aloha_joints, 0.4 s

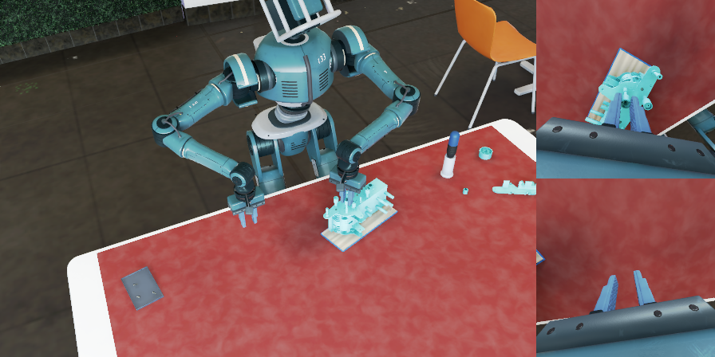R joints 75 70 -90 109 -100 78 37, 409 -342 142, 0 0 -100, 5 -100 0, 29. L joints 82 9 -93 78 -97 84 13, 478 -16 165, 0 0 -100, -83 -55 0, 16. Torso joints 431. Base. Camera 1616 -639 1454, -71 22 -67, 36 93 -7
[1.434, 0.158, -1.617, 1.369, -1.687, 1.471, 0.235, 0.14, 1.304, 1.221, -1.564, 1.900, -1.739, 1.370, 0.644, 0.26, 0.431, 0.000, 0.000, 0.000]

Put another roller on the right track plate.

[1.428, 0.161, -1.621, 1.374, -1.692, 1.465, 0.237, 0.00, 1.304, 1.221, -1.564, 1.900, -1.739, 1.370, 0.644, 0.26, 0.431, 0.000, 0.000, 0.000]
